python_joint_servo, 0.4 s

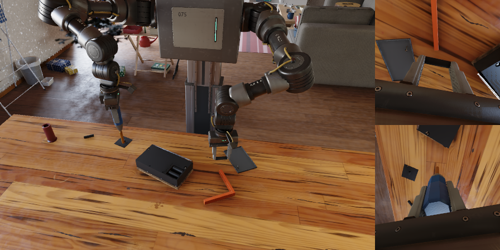R joints 111 36 -125 119 -62 4 -122, 461 -271 261, -1 0 -100, 94 34 -1, 34. L joints 83 21 -115 104 -65 -13 7, 450 158 110, -1 0 -100, 25 -97 0, 47. Torso joints 830. Base. Camera 1241 190 892, -77 -17 -62, -20 98 -2
right.servo_j([1.932, 0.630, -2.182, 2.072, -1.090, 0.078, -2.121])
right.gripper.move(0.034)
left.servo_j([1.447, 0.361, -2.002, 1.818, -1.134, -0.221, 0.116])
left.gripper.move(0.047)
torso.move(0.830)
base.move(0.000, 0.000, 0.000)

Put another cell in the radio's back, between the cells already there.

right.servo_j([1.946, 0.632, -2.177, 2.078, -1.096, 0.090, -2.116])
right.gripper.move(0.000)
left.servo_j([1.503, 0.095, -2.025, 1.568, -1.112, -0.063, -0.287])
left.gripper.move(0.037)
torso.move(0.825)
